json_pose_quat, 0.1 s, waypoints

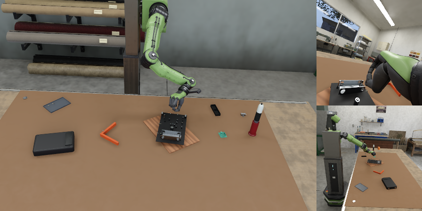R 185 -689 907, -21 -63 -75, -57 -55 62, 0, tips 18 39 106, 19 51 108, 7 45 63, -10 44 55. Base. Camera 52 -2021 1953, 2 80 -60, 100 1 4
{"arm": {"position": [0.185, -0.689, 0.907], "rotation": [0.355, 0.879, -0.317, 0.011], "gripper": 0.000, "thumb": [0.018, 0.039, 0.106], "index": [0.019, 0.051, 0.108], "middle": [0.007, 0.045, 0.063], "ring": [-0.010, 0.044, 0.055]}, "base": [0.000, 0.000, 0.000]}

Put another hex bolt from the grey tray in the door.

{"arm": {"position": [0.161, -0.741, 0.895], "rotation": [0.378, 0.851, -0.353, 0.097], "thumb": [0.019, 0.044, 0.104], "index": [0.020, 0.046, 0.105], "middle": [0.007, 0.044, 0.063]}, "base": [0.000, 0.000, 0.001]}
